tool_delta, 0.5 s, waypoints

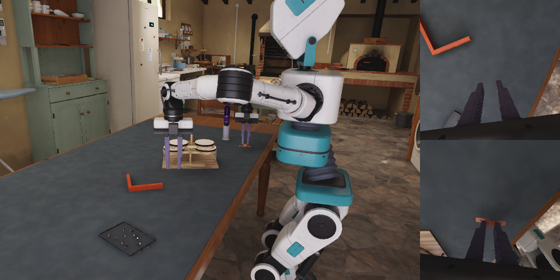R 213 506 1617, -4 90 -44, 99 0 -10, 17. L -114 403 1003, 0 100 0, 99 0 10, 27. Base. Camera 1311, 1 29 96, 100 -4 0

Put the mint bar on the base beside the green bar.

R470439494524519561483 L500500500500500500500 B500500500
